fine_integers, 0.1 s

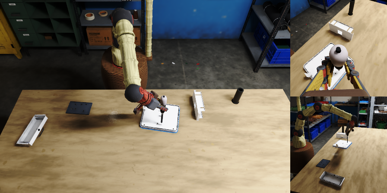R 608 264 945, -36 52 -78, 81 58 2, 29. Base. Camera 1373 171 1893, -66 0 -75, 0 100 0
60768,26436,94542,-11409,-22368,-4250,2874,0,0,0

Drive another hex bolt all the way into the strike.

60730,26335,94307,-11412,-22369,-4254,6,1,3,0
